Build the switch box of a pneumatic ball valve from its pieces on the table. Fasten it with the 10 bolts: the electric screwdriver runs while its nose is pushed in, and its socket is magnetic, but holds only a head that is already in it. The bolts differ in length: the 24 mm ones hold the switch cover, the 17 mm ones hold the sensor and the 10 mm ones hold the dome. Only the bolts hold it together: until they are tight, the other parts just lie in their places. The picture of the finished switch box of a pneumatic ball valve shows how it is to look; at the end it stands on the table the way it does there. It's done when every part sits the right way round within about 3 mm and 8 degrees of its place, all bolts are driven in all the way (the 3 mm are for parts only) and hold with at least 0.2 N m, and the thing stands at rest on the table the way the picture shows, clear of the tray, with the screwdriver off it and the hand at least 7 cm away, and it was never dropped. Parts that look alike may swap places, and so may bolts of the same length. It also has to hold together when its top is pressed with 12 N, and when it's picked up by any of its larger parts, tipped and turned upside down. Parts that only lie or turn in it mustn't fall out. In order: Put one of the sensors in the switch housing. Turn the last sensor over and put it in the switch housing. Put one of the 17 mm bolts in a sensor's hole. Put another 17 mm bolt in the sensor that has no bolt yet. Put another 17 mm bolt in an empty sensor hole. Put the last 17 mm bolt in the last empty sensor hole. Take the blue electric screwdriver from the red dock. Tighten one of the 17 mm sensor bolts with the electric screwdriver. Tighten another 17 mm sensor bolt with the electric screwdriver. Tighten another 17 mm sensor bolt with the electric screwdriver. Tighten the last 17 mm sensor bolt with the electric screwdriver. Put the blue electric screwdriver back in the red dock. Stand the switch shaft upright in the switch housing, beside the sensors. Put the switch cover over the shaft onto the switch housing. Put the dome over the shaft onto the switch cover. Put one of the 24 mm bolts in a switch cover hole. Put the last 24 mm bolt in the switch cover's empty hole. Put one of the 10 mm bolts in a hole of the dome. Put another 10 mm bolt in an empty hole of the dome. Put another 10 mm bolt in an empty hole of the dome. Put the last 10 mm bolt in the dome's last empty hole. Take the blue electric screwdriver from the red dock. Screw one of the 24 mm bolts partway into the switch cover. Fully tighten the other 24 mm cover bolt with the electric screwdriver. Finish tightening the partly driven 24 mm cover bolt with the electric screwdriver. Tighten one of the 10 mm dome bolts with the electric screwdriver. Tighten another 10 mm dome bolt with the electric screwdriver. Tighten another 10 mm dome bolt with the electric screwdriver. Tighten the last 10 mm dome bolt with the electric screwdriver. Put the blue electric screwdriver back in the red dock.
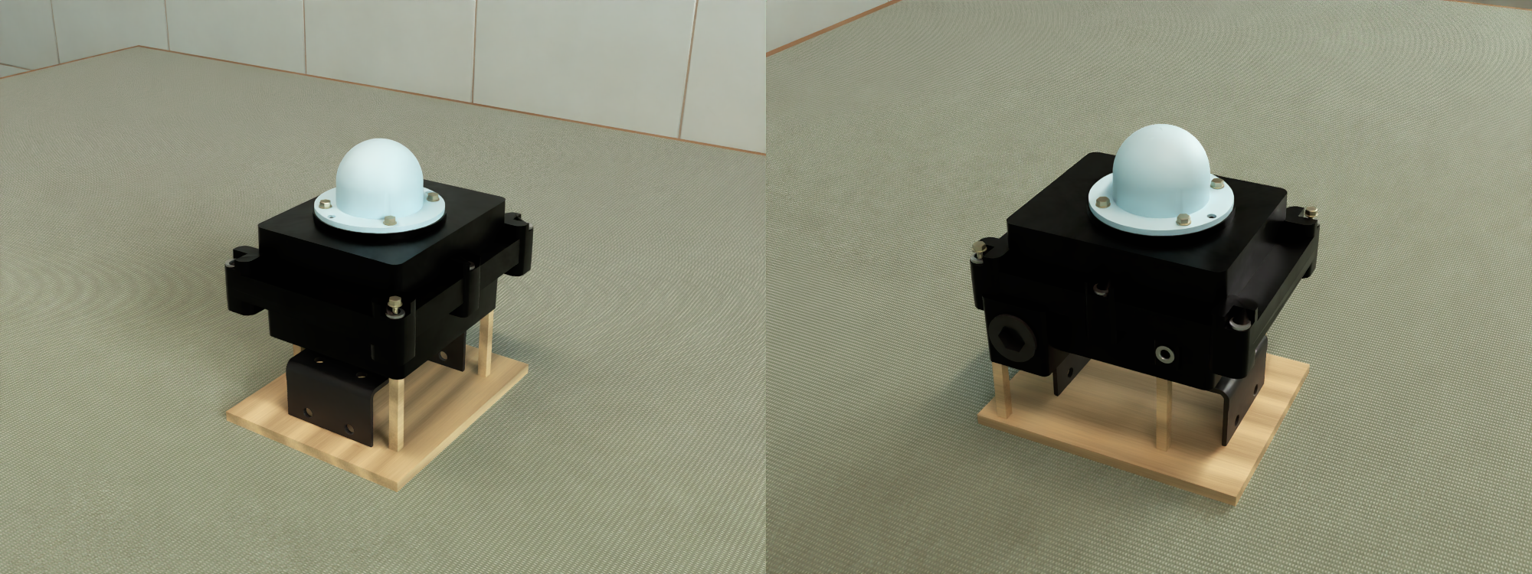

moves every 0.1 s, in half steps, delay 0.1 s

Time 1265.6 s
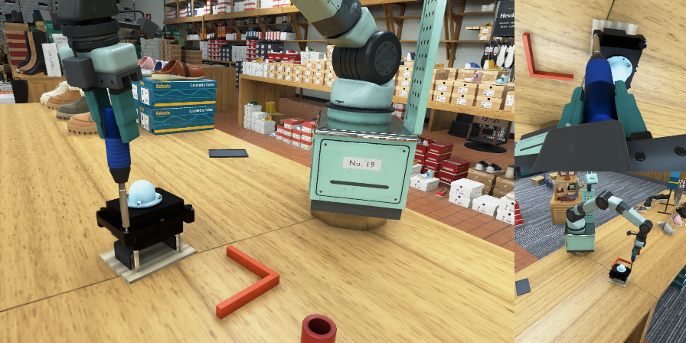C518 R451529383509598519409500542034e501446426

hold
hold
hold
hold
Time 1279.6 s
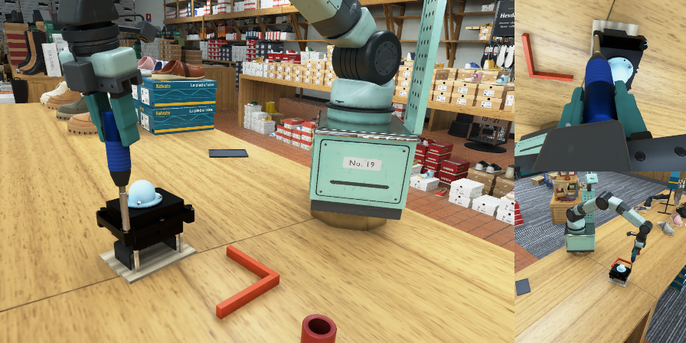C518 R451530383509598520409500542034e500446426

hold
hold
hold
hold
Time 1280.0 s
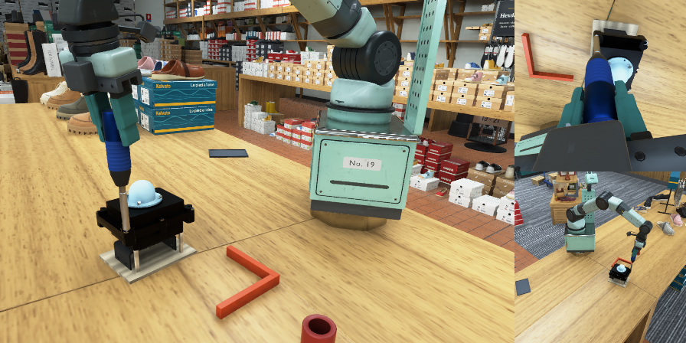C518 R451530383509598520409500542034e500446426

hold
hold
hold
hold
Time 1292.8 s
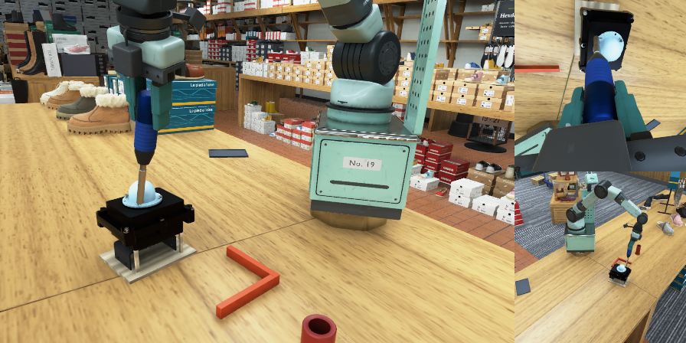C518 R461523388490594532412477540034e514433425

R497500510
R497500508
R495500507
R497502505
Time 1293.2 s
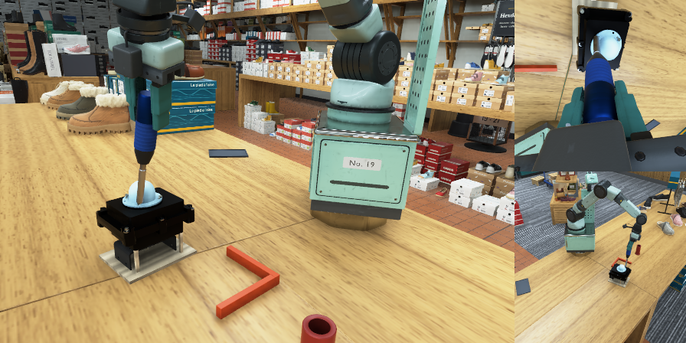C518 R460524389490594532412477540034e514432426

hold
hold
R500500500
hold
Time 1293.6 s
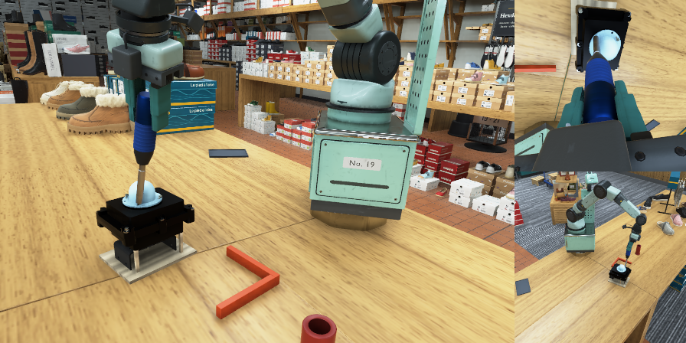C518 R460524390490594532412477540034e514432426

R500502500
hold
hold
hold
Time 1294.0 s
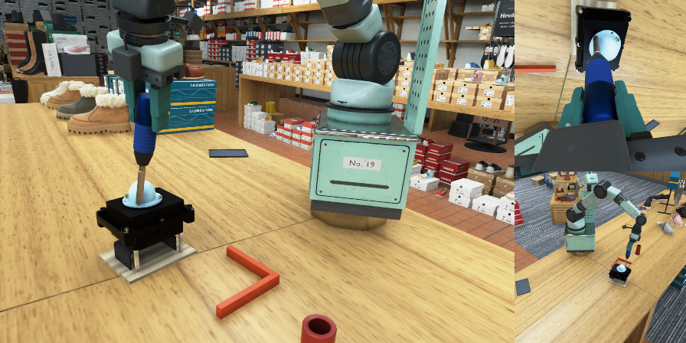C518 R460525390490594532412476540034e514433426

hold
R500502500
hold
R500500500
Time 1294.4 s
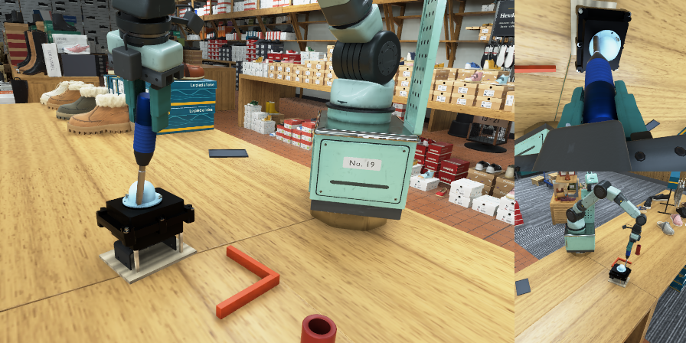C518 R460525390490594532412476540034e514433426

hold
hold
hold
hold
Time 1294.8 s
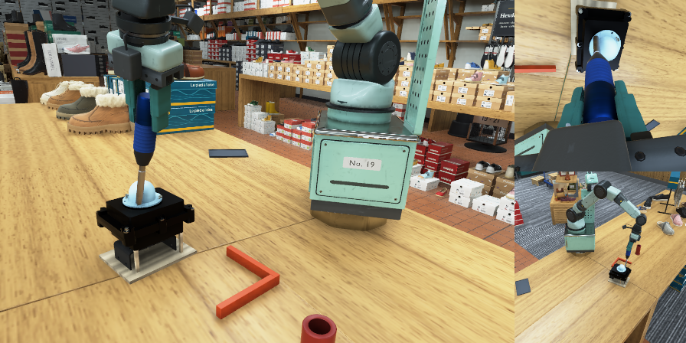C518 R460525390490594532412476540034e514433426

hold
hold
hold
hold
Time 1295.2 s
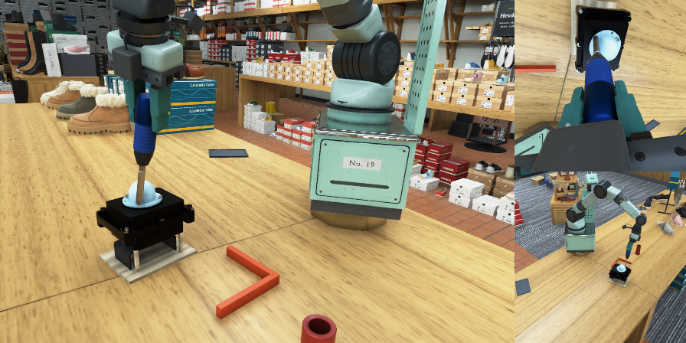C518 R460525390490594532412476540034e514433426

hold
R502500501
hold
hold
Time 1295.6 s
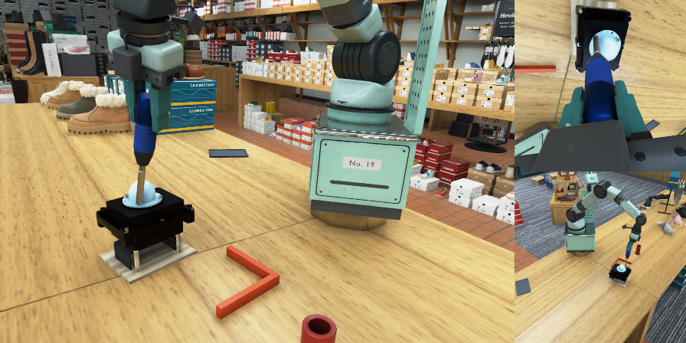C518 R460525390489594532412476540034e514432426

R499500502
hold
hold
R498502499
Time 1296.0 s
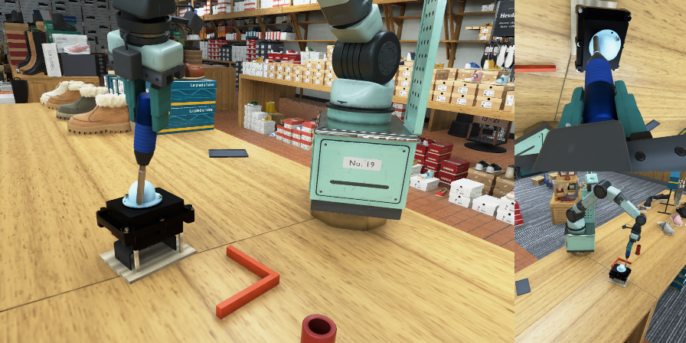C518 R460525390490594532412477540034e514432427

R498500499
hold
R501500498
hold
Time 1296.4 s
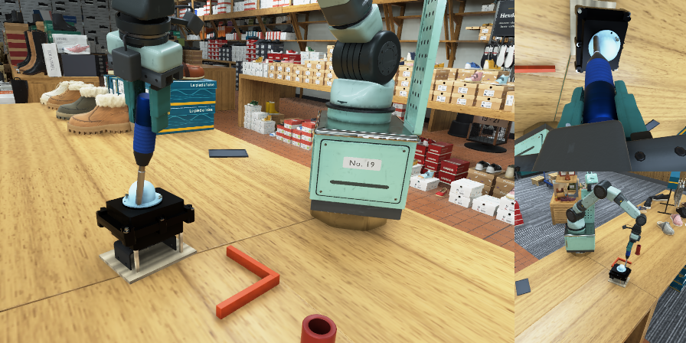C518 R460525390489594532412476540034e514433426

R501500498499504502500
R500500500497510500500
R501500498496514502500
R501500498496516502500
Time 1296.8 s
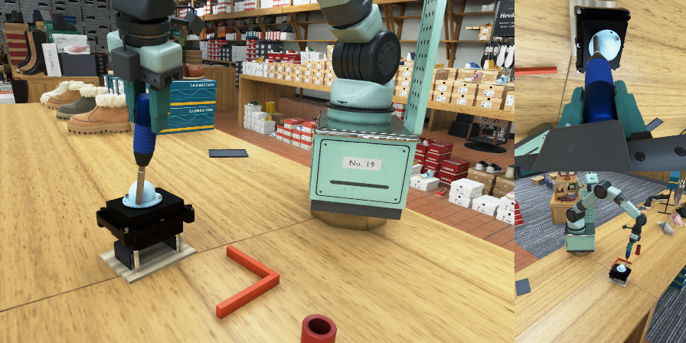C518 R460525390490594532413476543034e514433426

R501500498496516502500
R503500500494516501500
R503500500494518501500
R503500500496520502500
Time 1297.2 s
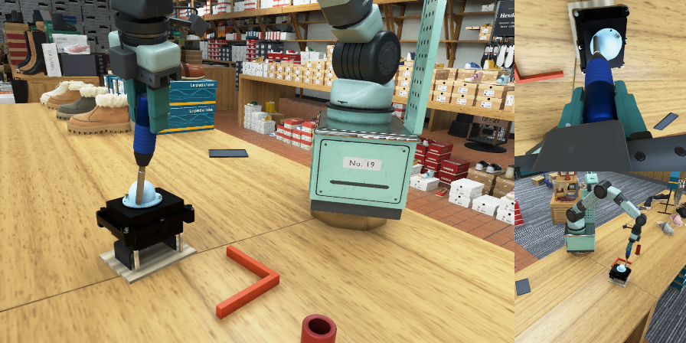C518 R460525390492595531420475554034e514433426

R503500500496520502500
R500500500494520501500
R500500500494520501500
R501502498496520502500
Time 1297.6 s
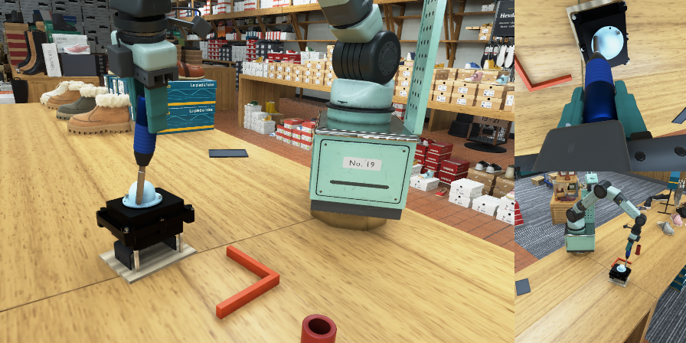C518 R460525390494596529430476567034e514432426

R501502498496520502500
R501500498496522502500
R501502498493526503500
R501502498495524504500
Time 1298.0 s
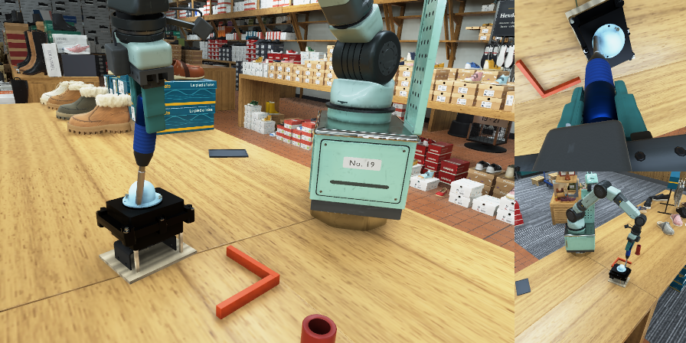C518 R460525390496596527441476577034e514432426

R501500498496520502500
R501500498497514500500
hold
R500502500
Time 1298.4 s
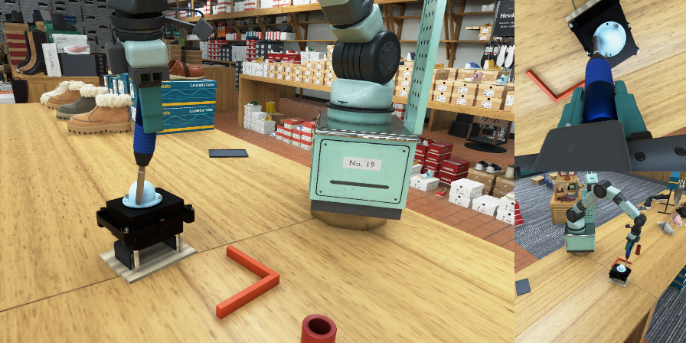C518 R461525390498597525453477585034e514432426

hold
hold
hold
hold
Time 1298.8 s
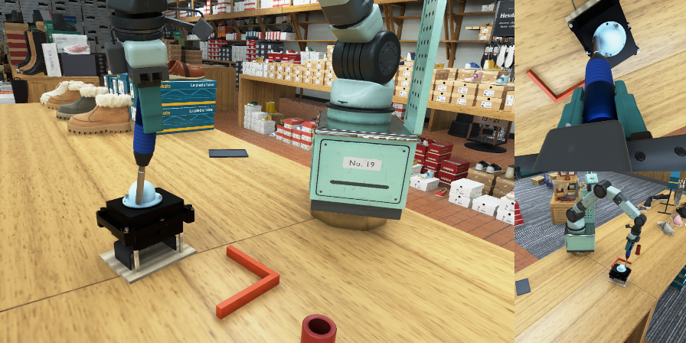C518 R461525389498597525454477586034e514432426

hold
hold
hold
hold
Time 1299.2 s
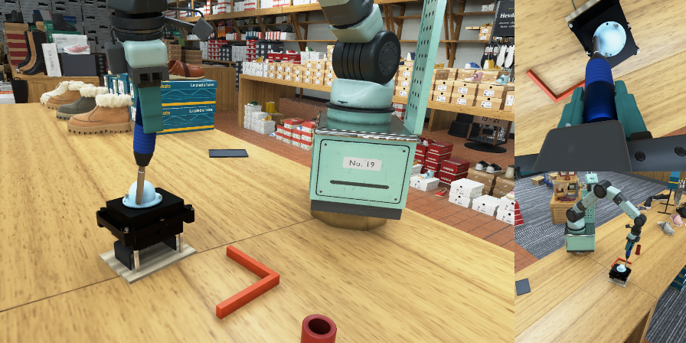C518 R461525389498597525454477586034e514432426

hold
hold
hold
hold
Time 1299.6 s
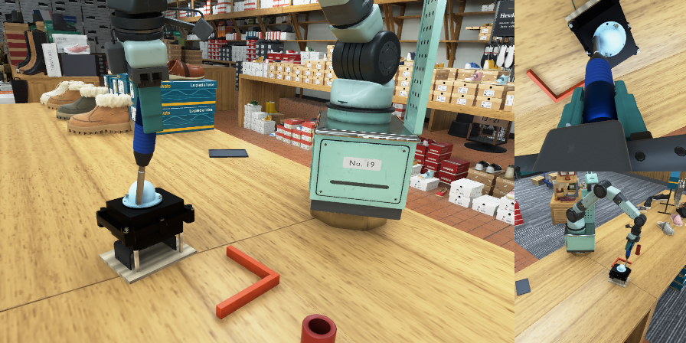C518 R461525389498597525454477586034e514432426

hold
hold
hold
hold
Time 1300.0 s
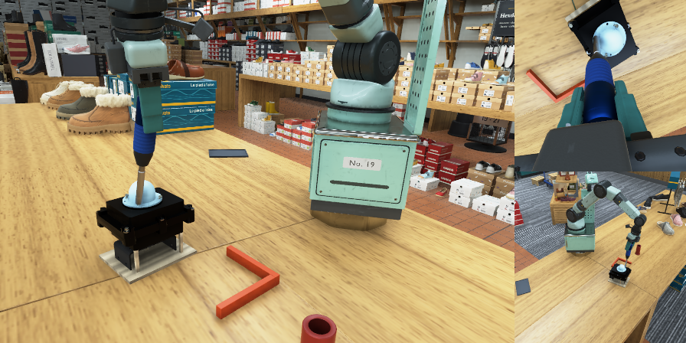C518 R461525389498597525454477586034e514432426

hold
hold
hold
hold
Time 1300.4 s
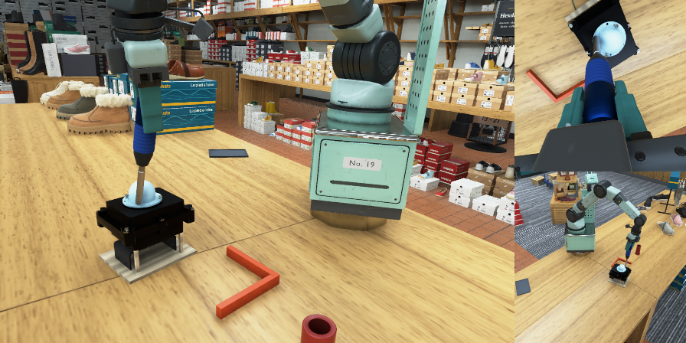C518 R461525389498597525454477586034e514432426

hold
hold
hold
hold
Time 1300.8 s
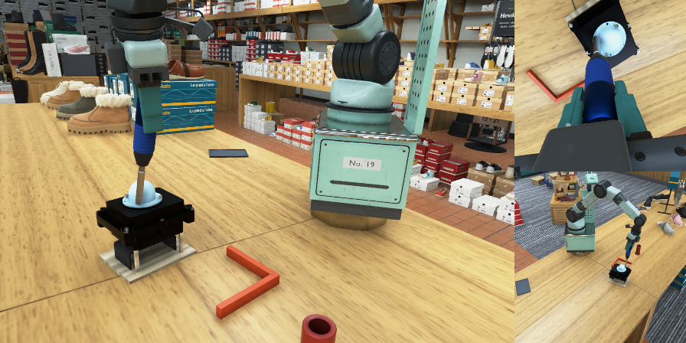C518 R461525389498597525454477586034e514432426

hold
hold
hold
hold
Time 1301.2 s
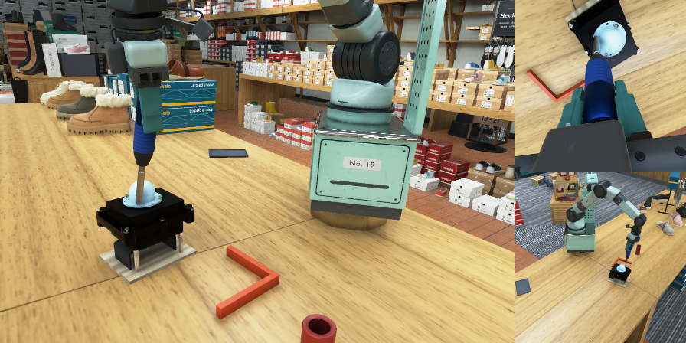C518 R461525389498597525454477586034e514432426

hold
hold
hold
hold
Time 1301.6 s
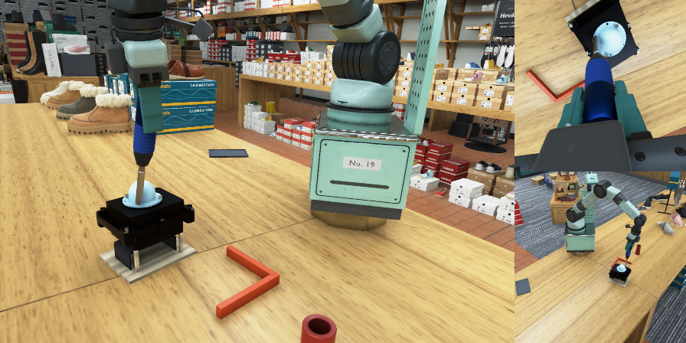C518 R461525389498597525454477586034e514432426

hold
hold
hold
hold
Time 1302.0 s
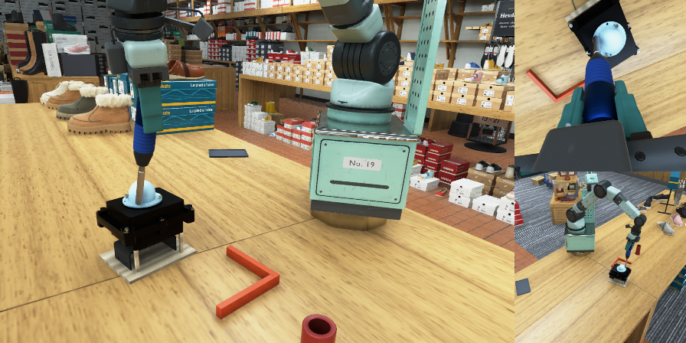C518 R461525389498597525454477586034e514432426

hold
R499500502497500498500
R497500505496500495500
R493500507495498494500
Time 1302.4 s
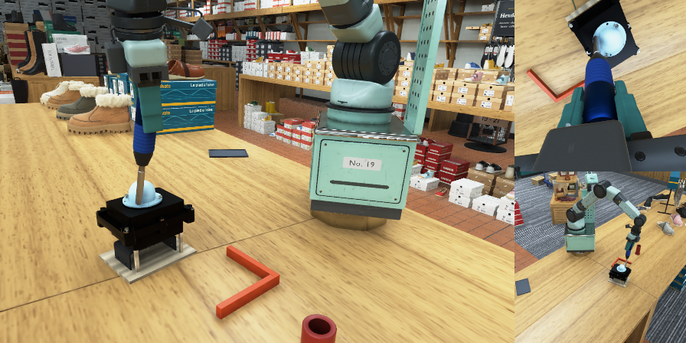C518 R460525390499597524453478586034e514432426

R489498509493498490500
R486498510491500489500
R486500510491500489500
R487500511493500490500
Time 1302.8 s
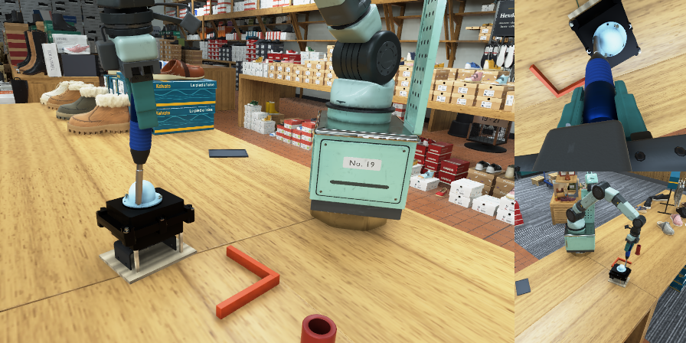C518 R458524392505598519452486586034e511433429

R487500511491500489500
R486498512491500489500
R487498511491500489500
R489498509493500490500
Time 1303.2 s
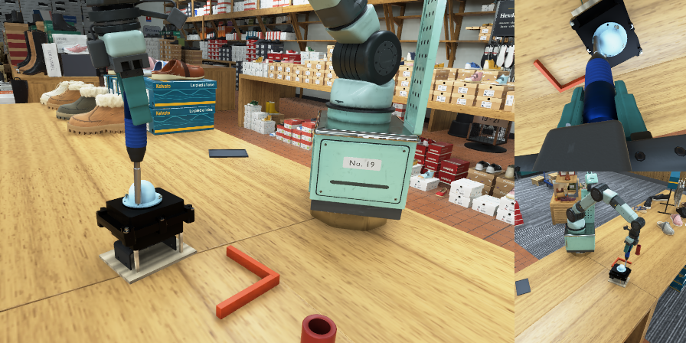C518 R455524394513598513451494587034e507435433

R490500507494500491500
R494500505496500495500
R498498503
hold
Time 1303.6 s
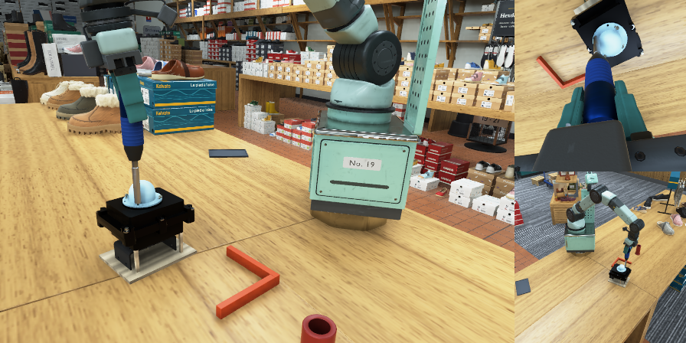C518 R453524395517598510451500587034e504436435

R498500499
hold
R500498497
hold
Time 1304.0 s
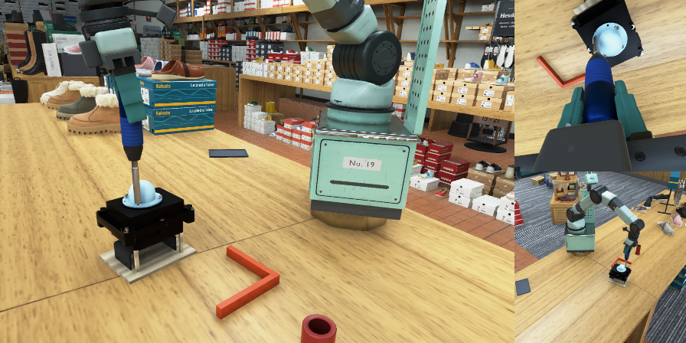C518 R453524395518598510451500587034e503437435

R503500500
hold
R502498501
hold
